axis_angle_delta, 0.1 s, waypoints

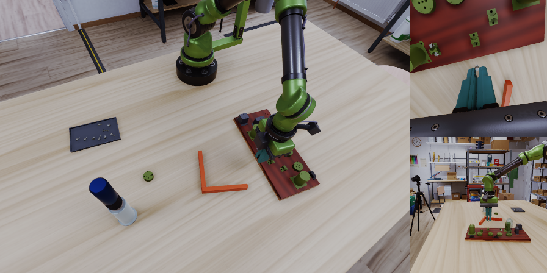R 475 -59 69, -1 -1 -100, 97 -24 -1, 5. Camera 622 -380 588, -45 34 -83, 52 85 7

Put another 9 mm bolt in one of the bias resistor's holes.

position: 0.4 1.1 -0.9; rotation: -0.02 0.00 -1.00 1.7; gripper: 0.6
